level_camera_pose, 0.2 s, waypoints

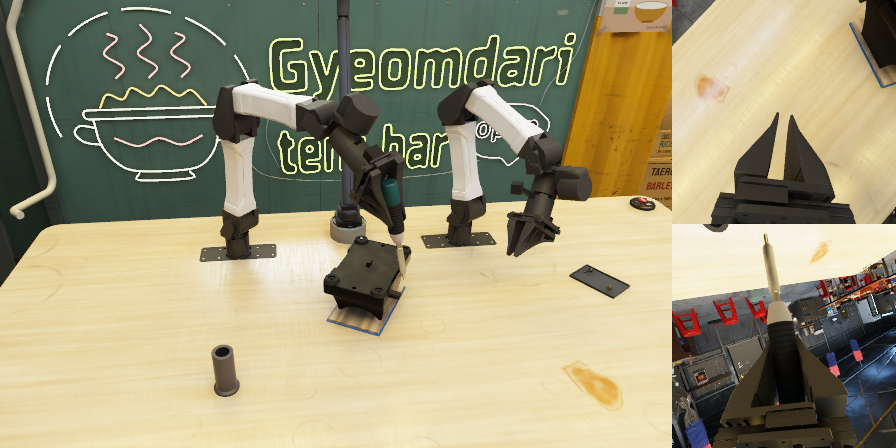R 115 488 882, 59 48 -66, 79 -15 59, 31. L 386 613 966, -34 75 -57, -62 27 73, 14. Camera 761, 0 49 87, 100 -1 0
R529622470559548434579485559031 L597653492466575443438527573014

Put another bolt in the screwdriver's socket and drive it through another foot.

R522623468561553441570498571022 L615660492481585451429523567015
